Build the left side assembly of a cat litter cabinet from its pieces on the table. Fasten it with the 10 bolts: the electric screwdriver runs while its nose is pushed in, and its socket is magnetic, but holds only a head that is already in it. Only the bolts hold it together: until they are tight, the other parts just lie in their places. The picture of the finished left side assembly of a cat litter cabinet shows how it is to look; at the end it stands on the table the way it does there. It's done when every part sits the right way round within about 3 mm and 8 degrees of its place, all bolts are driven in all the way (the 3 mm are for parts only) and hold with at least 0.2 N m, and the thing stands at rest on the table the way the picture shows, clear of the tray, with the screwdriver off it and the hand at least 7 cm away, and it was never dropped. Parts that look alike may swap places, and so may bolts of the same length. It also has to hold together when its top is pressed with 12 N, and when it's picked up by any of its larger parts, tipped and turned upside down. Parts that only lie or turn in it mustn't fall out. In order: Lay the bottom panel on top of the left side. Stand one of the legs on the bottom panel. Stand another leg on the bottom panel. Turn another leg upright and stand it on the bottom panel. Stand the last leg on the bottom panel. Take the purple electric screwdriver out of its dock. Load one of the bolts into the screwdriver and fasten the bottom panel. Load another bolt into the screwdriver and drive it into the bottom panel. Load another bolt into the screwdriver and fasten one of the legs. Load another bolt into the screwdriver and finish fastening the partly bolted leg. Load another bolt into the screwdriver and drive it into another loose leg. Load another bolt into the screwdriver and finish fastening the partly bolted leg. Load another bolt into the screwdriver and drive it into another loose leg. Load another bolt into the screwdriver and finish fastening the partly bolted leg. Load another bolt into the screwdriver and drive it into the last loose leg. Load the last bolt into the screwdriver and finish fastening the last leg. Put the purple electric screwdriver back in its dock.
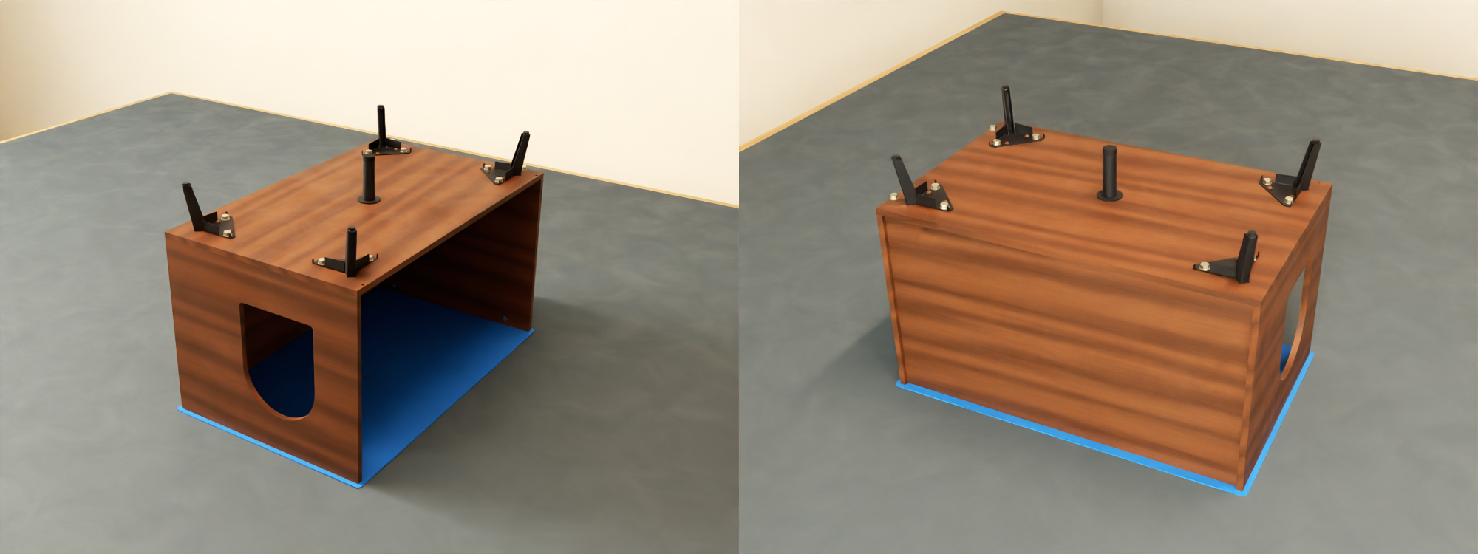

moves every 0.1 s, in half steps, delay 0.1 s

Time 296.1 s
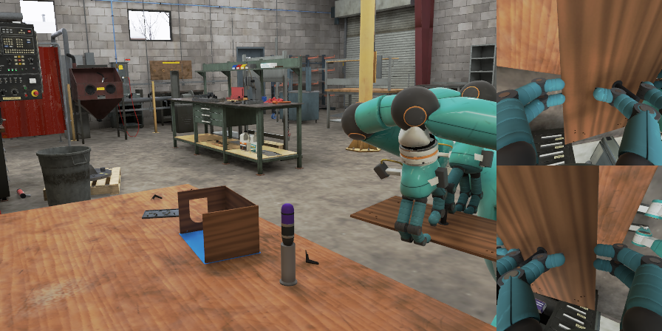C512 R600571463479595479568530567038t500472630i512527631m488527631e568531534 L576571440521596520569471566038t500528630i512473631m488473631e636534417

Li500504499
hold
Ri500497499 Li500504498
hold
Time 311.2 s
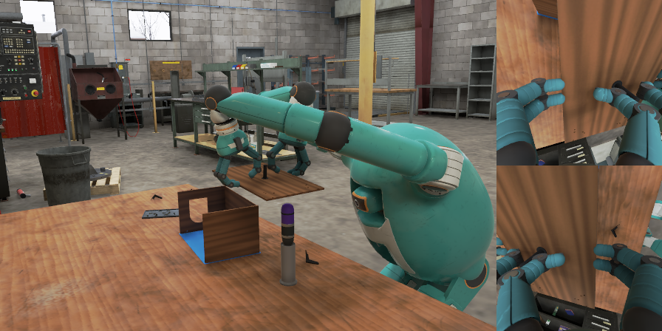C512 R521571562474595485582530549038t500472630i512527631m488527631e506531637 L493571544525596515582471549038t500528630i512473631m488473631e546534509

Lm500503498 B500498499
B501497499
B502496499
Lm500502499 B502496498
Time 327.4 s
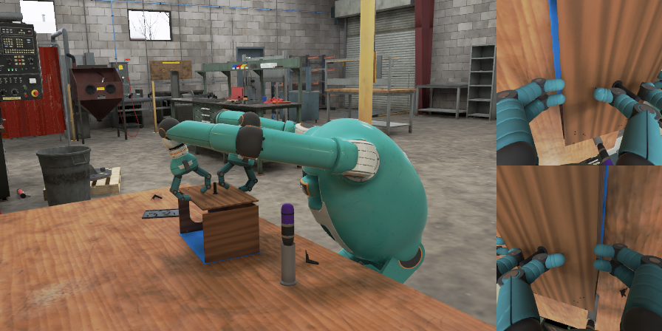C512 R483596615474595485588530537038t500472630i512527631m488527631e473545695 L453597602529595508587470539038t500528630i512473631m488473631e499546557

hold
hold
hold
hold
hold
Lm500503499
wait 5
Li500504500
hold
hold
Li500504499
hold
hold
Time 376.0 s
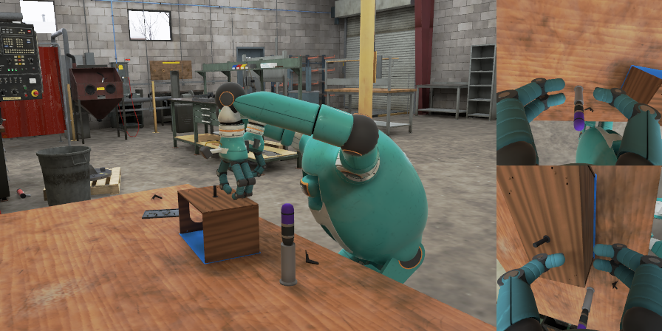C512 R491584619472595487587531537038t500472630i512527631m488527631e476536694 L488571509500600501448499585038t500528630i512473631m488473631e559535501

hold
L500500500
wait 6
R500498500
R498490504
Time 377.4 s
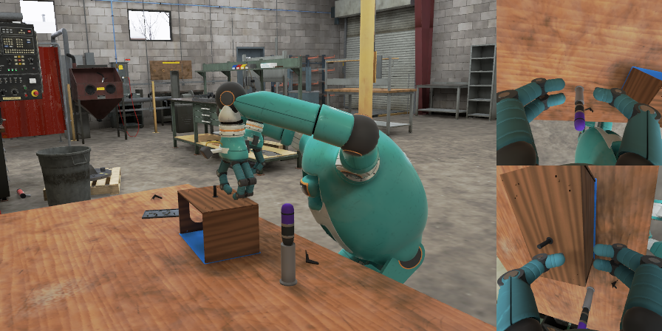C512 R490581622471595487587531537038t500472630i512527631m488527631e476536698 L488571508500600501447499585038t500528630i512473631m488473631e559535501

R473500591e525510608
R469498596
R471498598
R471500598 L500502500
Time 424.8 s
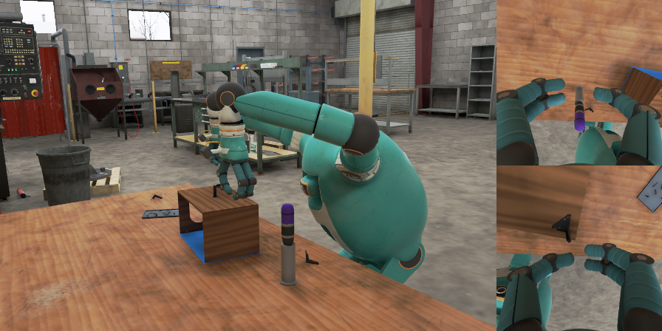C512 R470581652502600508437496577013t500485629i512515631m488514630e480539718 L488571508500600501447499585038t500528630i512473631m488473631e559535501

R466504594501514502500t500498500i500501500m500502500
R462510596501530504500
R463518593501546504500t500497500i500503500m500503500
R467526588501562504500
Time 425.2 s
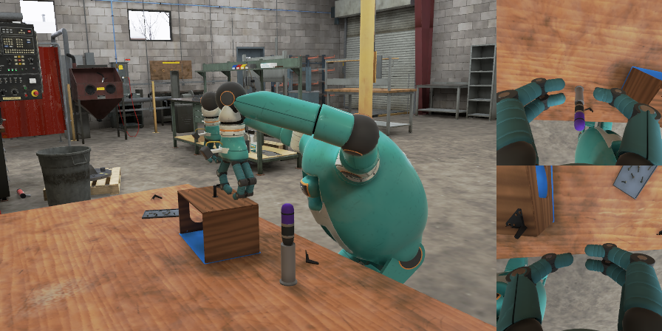C512 R463583672502600507450495586016t500483629i512516631m488516630e488540733 L488571509500600501447499585038t500528630i512473631m488473631e559535501

R471530581501572504500t500497500i500504500m500503500e543504551
R472530578499576506500
R471528576500576507500t500496501i500503500m500503500
R469528577499576506500
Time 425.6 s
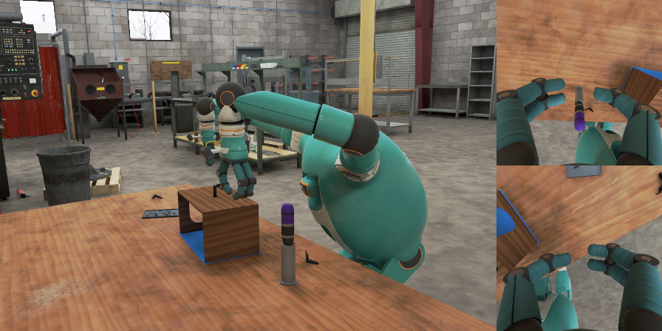C512 R456589689502600506501494600022t500480629i512520631m488519631e497542745 L488571509500600501447499585038t500528630i512473631m488473631e559535501

R468528576501576504500t500496500i500503500m500504500
R468530576501576504500t500498500m500503500
R470530575501574504500t500497500i500503500m500504500
R470528575499574506500
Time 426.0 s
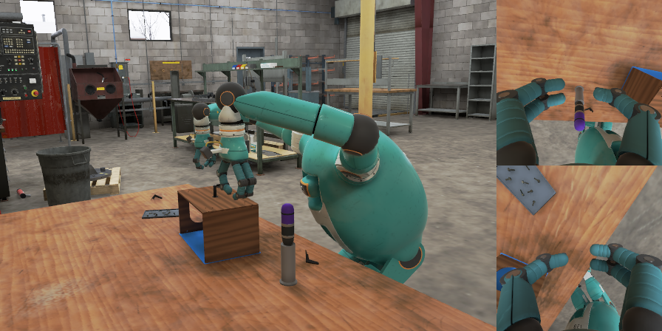C512 R449595706502600504555495584029t500476629i512522631m488523631e504544751 L488571509500600501447499585038t500528630i512473631m488473631e559535501

R470526575498576504500t500497500i500503500m500503500
R468526576498576504500i500503500
R469528577499576503500t500497500i500504500m500503500e513500508
R472528578499574503500
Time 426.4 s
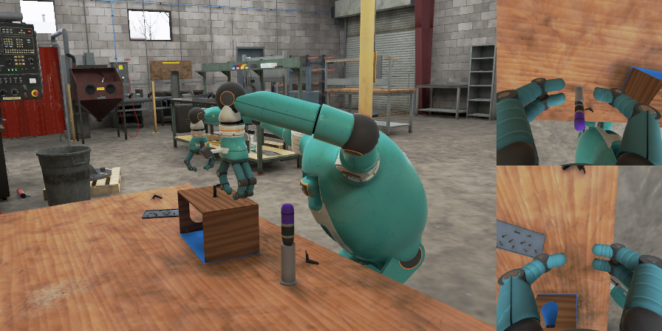C512 R443601722501600502591498541035t500473629i512526631m488526631e508546755 L488571509500600501447499585038t500528630i512473631m488473631e559535501

R472526575499574503500t500496500i500503500m500503500
R472530575499574503500
R473534572499572503500t500497500i500503500m500503500
R475546564499564503500
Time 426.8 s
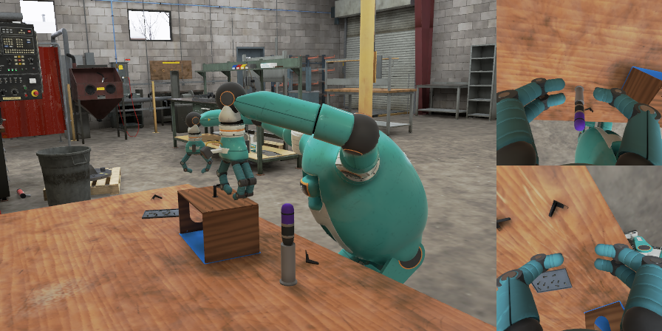C512 R436607738500600500599500487042t500470629i512529631m488529631e509547755 L488571509500600501447500585038t500528630i512473631m488473631e559535501

R479556552500552500500
R487564532500534500500
R494564516500518500500
R499552506
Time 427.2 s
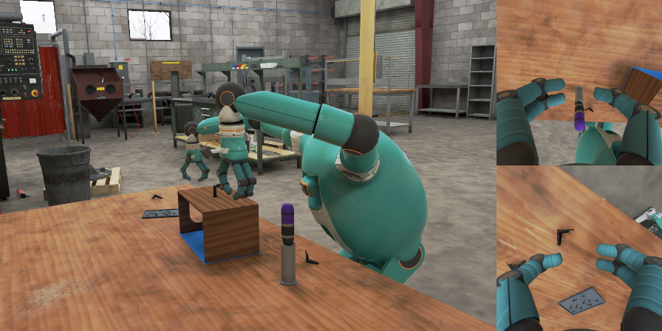C512 R433620748501600500589499455045t500469629i512531631m488530631e506551755 L488571509500600501447500585038t500528630i512473631m488473631e559535501

R501536502
R502518499501500502500
hold
hold
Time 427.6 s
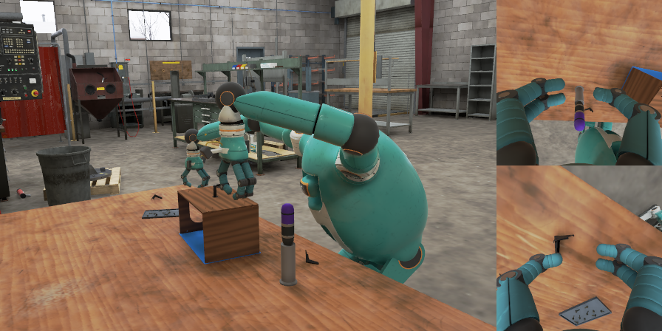C512 R433626748500600500588500453045t500469629i512531631m488531631e506553755 L488571509500600501447500585038t500528630i512473631m488473631e559535501

hold
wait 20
R498512501
R499524503
R499534503
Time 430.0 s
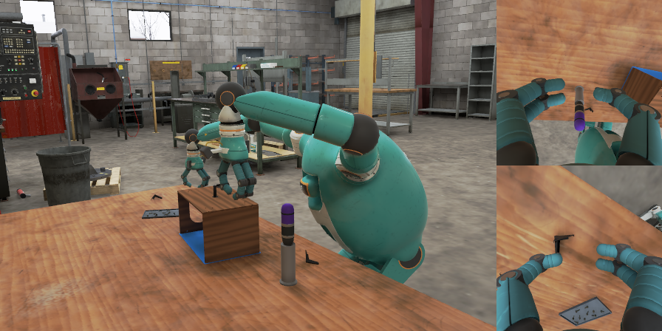C512 R433627748500600500588500453045t500469629i512531631m488531631e506553755 L488571509500600501447500585038t500528630i512473631m488473631e559535501

R498532504498500501500
R501522509
R507506515
R509498518500500500500
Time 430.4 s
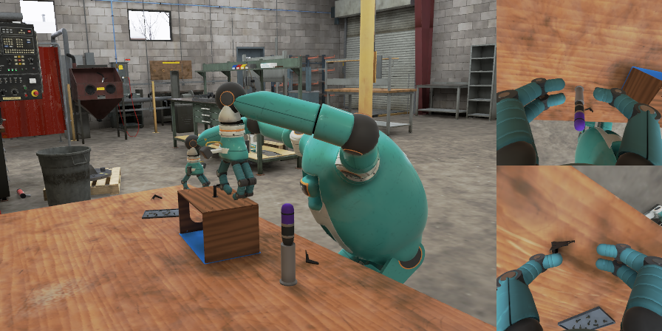C512 R433633749500600499588500453045t500469629i512531631m488531631e505555754 L488571509500600501447500585038t500528630i512473631m488473631e559535501

R510496520
R510500520
R510504520
R509508518
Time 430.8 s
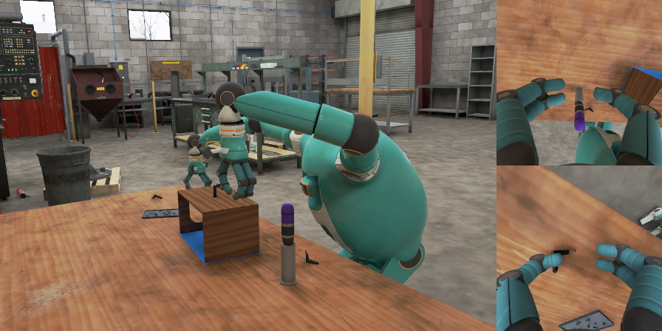C512 R435633753500600499588500453045t500469629i512531631m488531631e507554756 L488571509500600501447500585038t500528630i512473631m488473631e559535501

R509508518
R509506513
R506502513
R503486508
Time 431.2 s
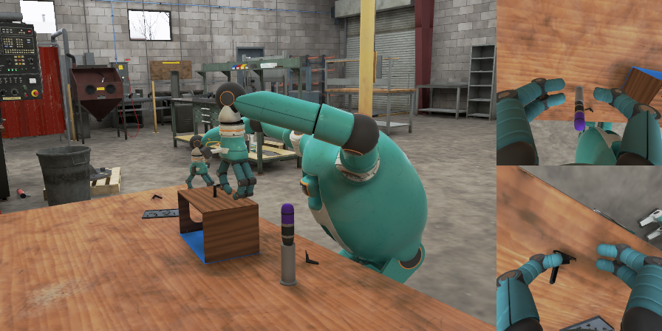C512 R437634757500600499588500453045t500469629i512531631m488531631e508554757 L488571509500600501447500585038t500528630i512473631m488473631e559535501

R499466503t500501500i500499500m500499500
R494456499500502500500
R490460499500506500500t500505500i500497500m500497500
R472476501500520500500t500506500i500495500m500495500e476498485
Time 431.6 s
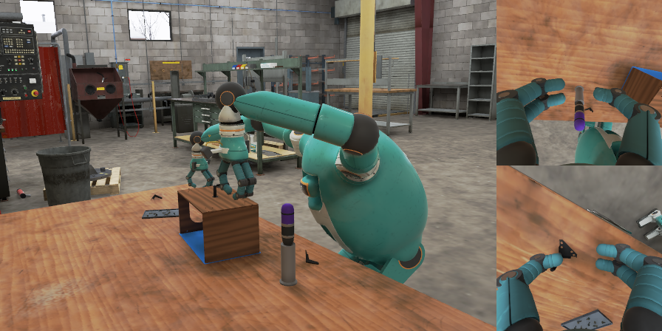C512 R437629758500600499588500453044t500469629i512530631m488530631e510553757 L488571509500600501447500585038t500528630i512473631m488473631e559535501

R453494504500536500500t500508500i500492500m500493500
R449502502500538500500t500510500i500488500m500488500
R461506502502532499500t500509500i500489500m500489500
R474502500500520500500i500494500m500495500
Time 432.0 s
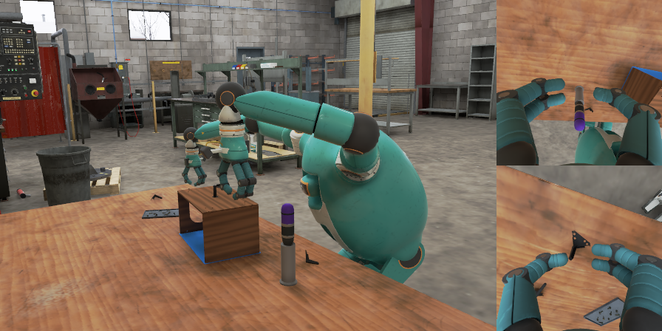C512 R429626758500600499576499436028t500478630i512522631m488523631e502554752 L488571509500600501447500585038t500528630i512473631m488473631e559534501

Rt500495499i500499499m500499499
Rt500501497i500494497m500494497
Rt500509493i500488494m500488494
Rt500517490i500484492m500484492
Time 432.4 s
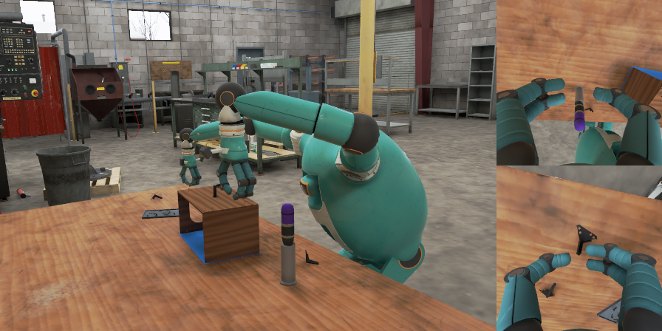C512 R425626758500600499570499429019t500480629i512516630m488516630e499556750 L488571509500600501447500585038t500528630i512473631m488473631e559534501

Rt500513494i500490495m500490495
Rt500494506i500509505m500508505
hold
Ri500510505
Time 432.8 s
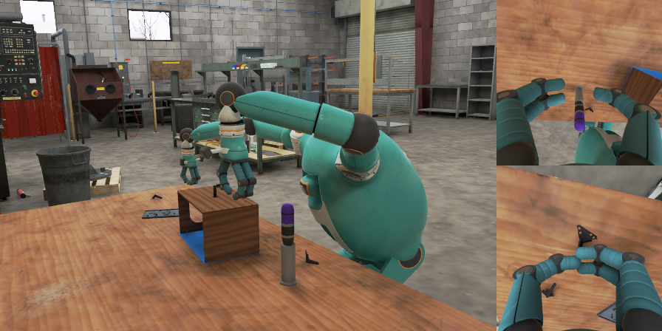C512 R425626758500600499571499429000t500493623i512505625m488505625e499556750 L488571509500600501447500585038t500528630i512473631m488473631e559534501

hold
hold
hold
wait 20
R500504500
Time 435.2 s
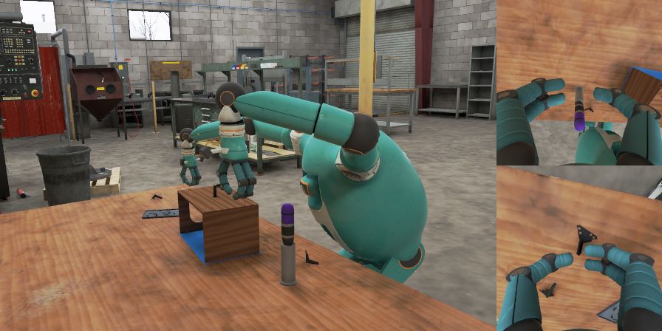C512 R425626758500600499571499429014t500483629i512515630m488515630e499556750 L488571509500600501447500585038t500528630i512473631m488473631e559534501

R503512501502502499500
R506522501
R504528502
R501530502
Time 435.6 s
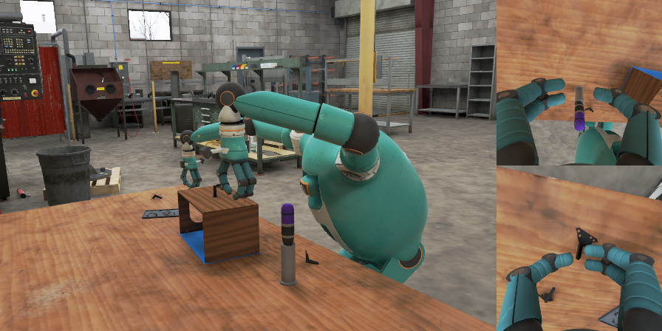C512 R426629759500600500570500429014t500483629i512515630m488515630e499557750 L488571509500600501447500585038t500528630i512473631m488473631e559534501

R500528500
R499526498
R499514498
hold
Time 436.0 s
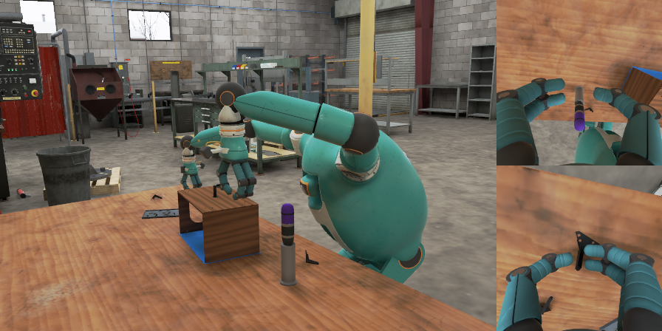C512 R426635758500600500570500429014t500483629i512515630m488515630e498559750 L488571509500600501447500585038t500528630i512473631m488473631e559534501

R501500502
Rt500504500i500496500m500496500
Rt500503499i500499499m500499499
Rt500504498i500497499m500497499
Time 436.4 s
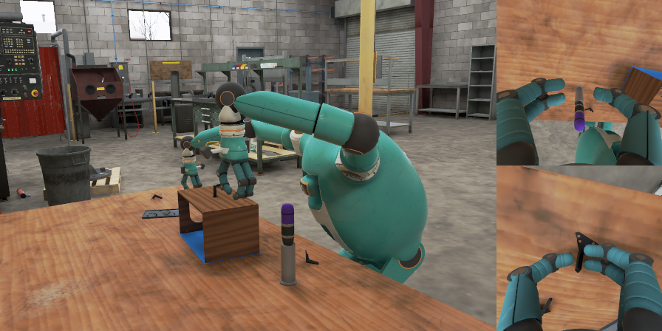C512 R426635759500600500570500429011t500485629i512513630m488513630e498559750 L488571509500600501447500585038t500528630i512473631m488473631e559534501

Rt500504498i500498499m500498499
Rt500503499
hold
Rt500500501i500499500m500499500
Rt500501500i500499500m500498500
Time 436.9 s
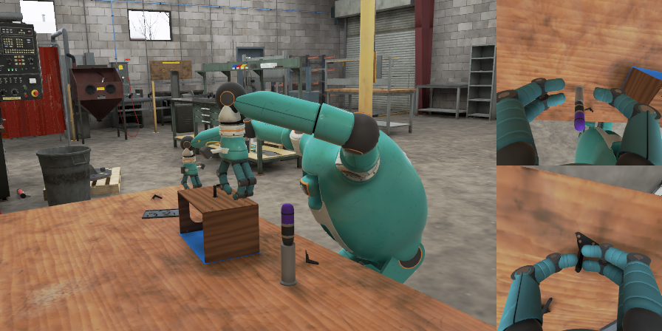C512 R426635759500600500570500429004t500489628i512511629m488510629e498559750 L488571509500600501447500585038t500528630i512473631m488473631e559534501

Ri500498500
Rt500502500m500498500
Ri500498500
Rt500502500m500498500
Ri500498500
Rt500502499m500497499
R500500500
R500494500t500503499i500499500
R500488500
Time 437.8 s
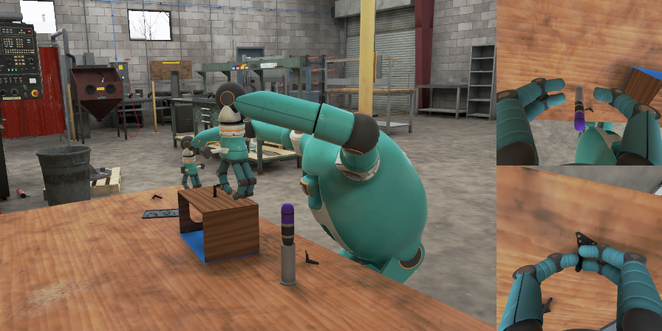C512 R426635759500600500570500428001t500491628i512507629m488509630e498559750 L488571509500600501447500585038t500528630i512473631m488473631e559534501

R500486500
R502488499i500499500m500496498
R500492500
hold
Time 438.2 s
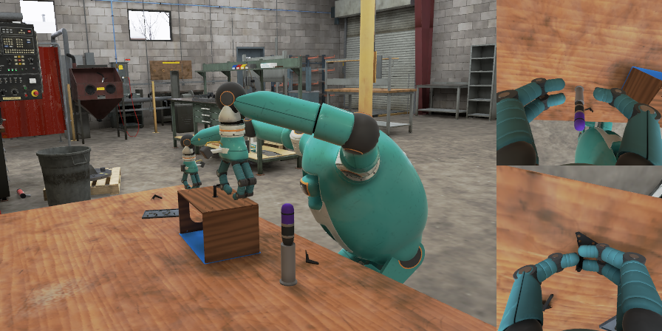C512 R426633759500600500570500428000t500491629i512507629m488509630e499558750 L488571509500600501447500585038t500528630i512473631m488473631e559534501

R499500498
hold
hold
hold
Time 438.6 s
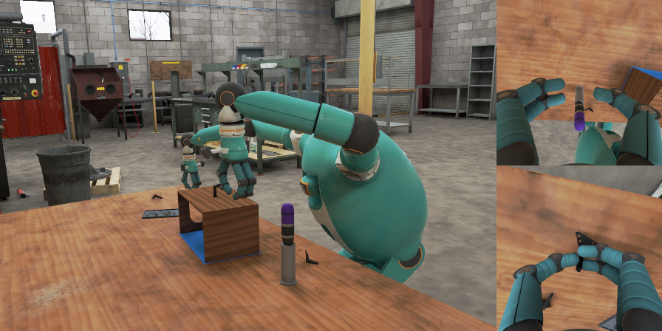C512 R426632759500600500570500429000t500491629i512506629m488509630e499558750 L488571509500600501447500585038t500528630i512473631m488473631e559534501

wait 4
R500498500
R501486497
R500470493
R501450480
R503432465
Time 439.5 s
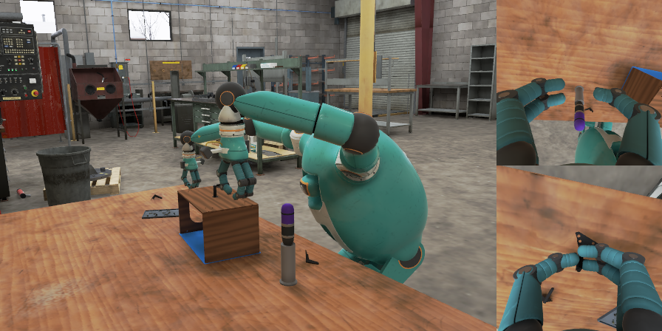C512 R426628757500600500570500428000t500491629i512506629m488509630e499557750 L488571509500600501447500585038t500528630i512473631m488473631e559534501

R506418451
R505412445
R506412443
R508416442
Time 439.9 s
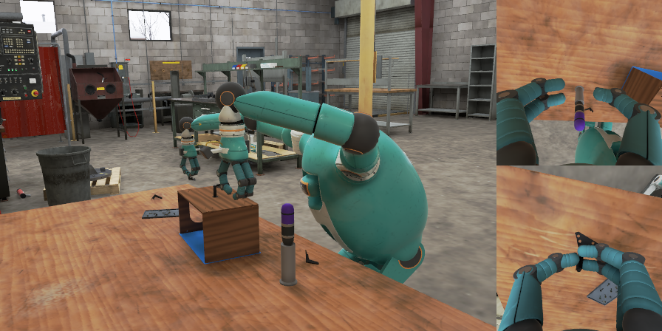C512 R427610747500600500570500429000t500491629i512506629m488509630e502551751 L488571509500600501447500585038t500528630i512473631m488473631e559534501

R510420441500502500500
R509426437e495472489
R507436426500504500500
R505448413500508500500
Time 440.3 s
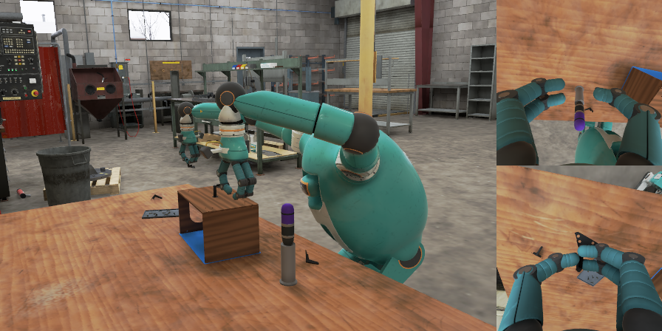C512 R429593734499600500569501428000t500491629i512506629m488509630e502545750 L488571509500600500447500585038t500528630i512473631m488473631e559534501

R506466403500512500500
R507480397500514500500
R508490395500514500500
R508496395500514500500
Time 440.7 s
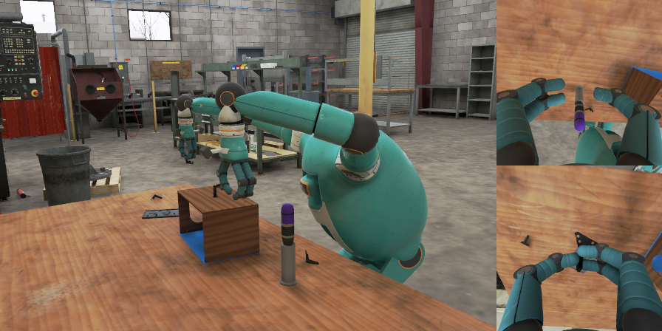C512 R431587713499600501562501422000t500491629i512506629m488509630e498543745 L488571509500600500447500585038t500528630i512473631m488473631e559534501

R505498394498516501500e468490461
R506496396498516501500
R509496396501516502500
R511496395501516502500
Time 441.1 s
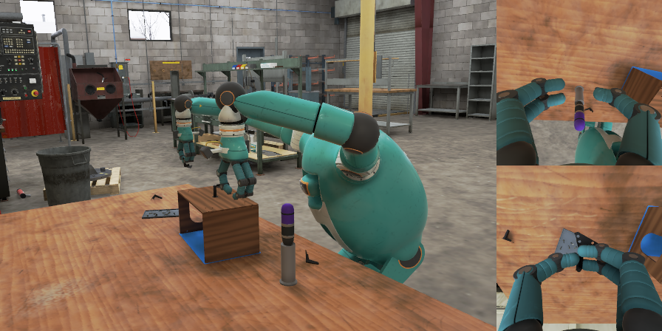C512 R432586690498600501553502415000t500491629i512506629m488509630e491541737 L488571509500600500447500585038t500528630i512473631m488473631e559534501

R509494396498516501500
R508492395498516501500
R506494396498516501500e471488433
R506496399499516503500
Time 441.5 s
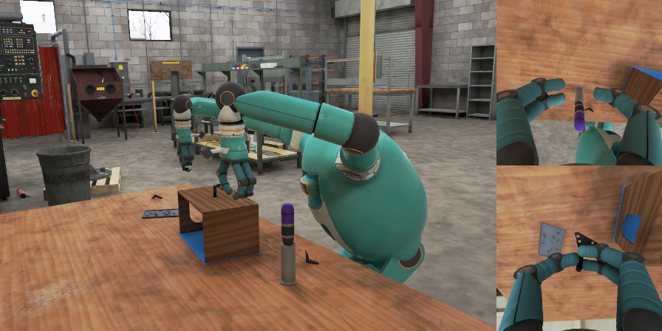C512 R434584667497600502542503409000t500491629i512506629m488509630e483540725 L488571509500600500447500585038t500528630i512473631m488473631e559534501

R508498399499514503500
R510496398499514503500
R510498401498516501500
R508500406498514501500
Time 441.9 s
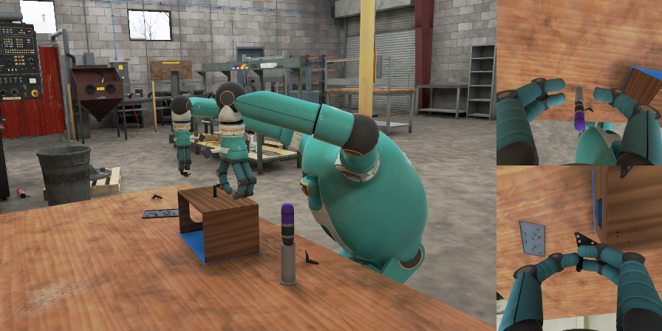C512 R436584646496600502532503405000t500491629i512506629m488509630e478538709 L488571509500600500447500585038t500528630i512473631m488473631e559535501

R505512427498510501500
R502524451499508503500
R501534476
R499536491
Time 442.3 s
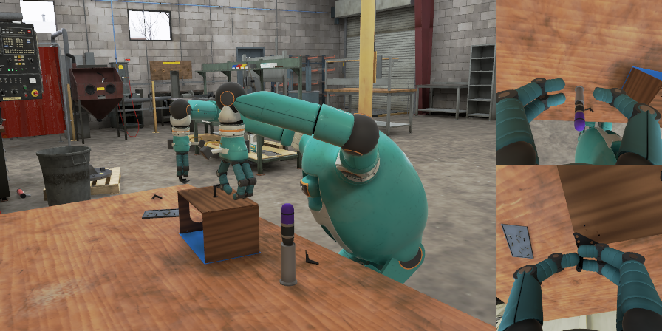C512 R437587631495600502524503403000t500491629i512506629m488509630e475538696 L488571509500600500447500585038t500528630i512473631m488473631e559535501

R499524498
R500508500
hold
hold
hold
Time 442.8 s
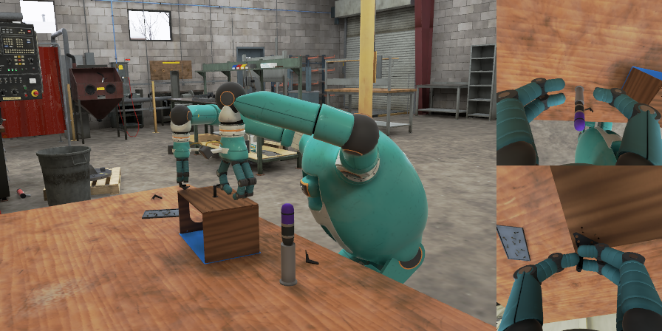C512 R437591631495600502524503403000t500491629i512506629m488509630e474541696 L488571509500600501447500585038t500528630i512473631m488473631e559535501

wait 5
Rm500495498
hold
Rt500503499
hold
hold
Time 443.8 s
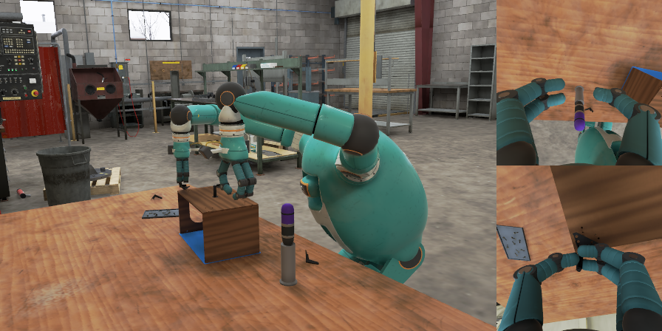C512 R437591631495600502524503403000t500491629i512506629m488509631e474541696 L488571509500600501447500585038t500528630i512473631m488473631e559535501

Ri500499500
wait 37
R500502500502502499500
R503502501499504498500
R506504498497508499500
R511504498496512498500
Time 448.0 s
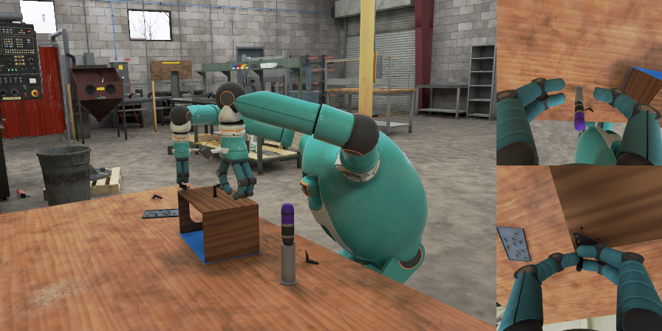C512 R437592631496600502523503403000t500492629i512505629m488509631e474541696 L488571509500600501447500585038t500528630i512473631m488473631e559535501

R511506498496512498500
R506506498499508498500
R504508499499504498500
hold
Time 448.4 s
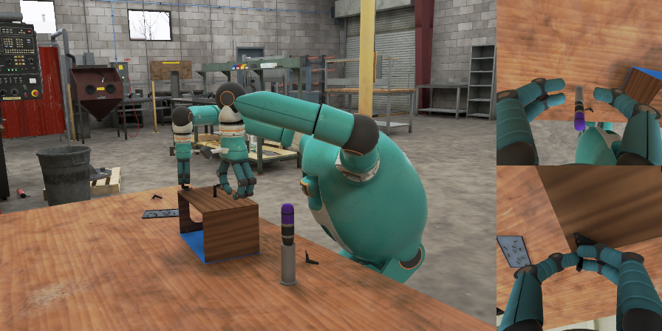C512 R439593631497600500516501401000t500492629i512505629m488509631e474541697 L488571509500600501447500585038t500528630i512473631m488473631e559535501

hold
hold
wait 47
R501502502
R501504502499502498500
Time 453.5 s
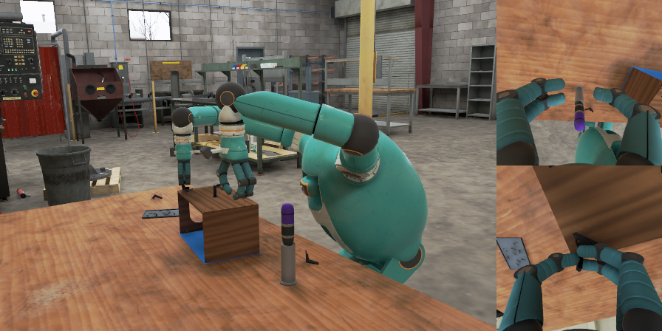C512 R439593630497600500515500401000t500492629i512505629m488509631e474542697 L488571509500600501447500585038t500528630i512473631m488473631e559535501

R498506501
R499504498501500497500
hold
Rm500495497
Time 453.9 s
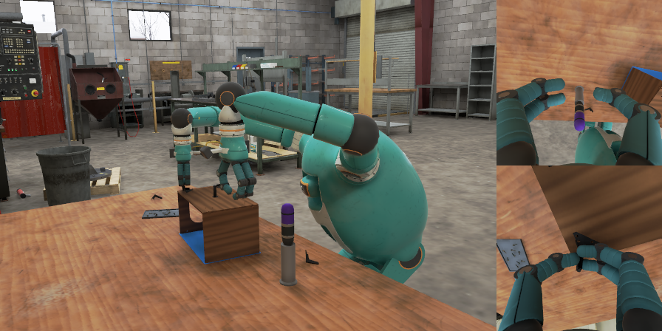C512 R439594630499600500515500401000t500492629i512505629m488509631e474542697 L488571509500600501447500585038t500528630i512473631m488473631e559535501

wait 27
Rt500503498
hold
hold
hold
hold
hold
hold
hold
hold
hold
hold
hold
hold
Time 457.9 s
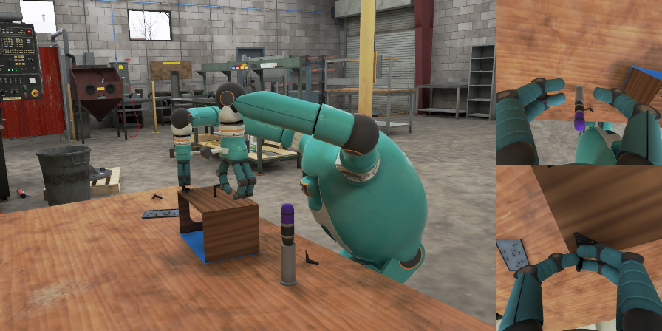C512 R439594630499600500515500401000t500492629i512505629m488509631e474542697 L488571509500600501447500585038t500528630i512473631m488473631e559535501

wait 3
Rt500502499m500497498
Rt500501500m500499500
Rt500499500i500501500m500501500
Rt500497500i500503500m500503500
hold
hold
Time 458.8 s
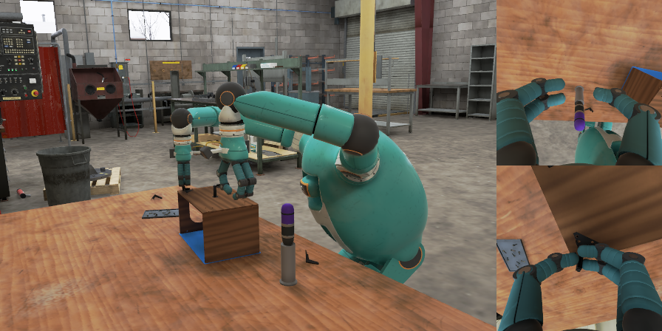C512 R439594630499600500515500401002t500490629i512507629m488511631e474542697 L488571509500600501447500585038t500528630i512473631m488473631e559535501

Rt500495500i500507501m500504500
hold
Rt500496500
Ri500503501
